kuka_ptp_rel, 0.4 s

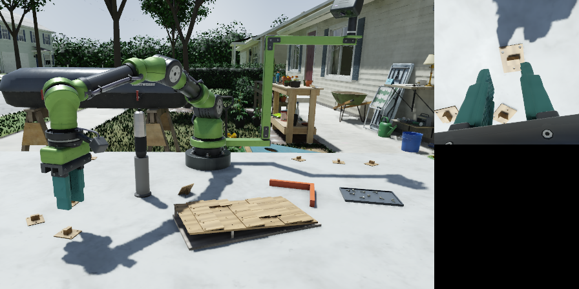R joints 23 61 -16 44 -14 91 42, 514 -289 79, -1 -2 -100, 97 -23 0, 32. Camera 1157 4 359, -97 2 -24, 2 100 1

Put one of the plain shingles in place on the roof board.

PTP_REL {A1 1.92, A2 4.31, A3 0.36, A4 -3.98, A5 0.93, A6 -0.17, A7 0.13}
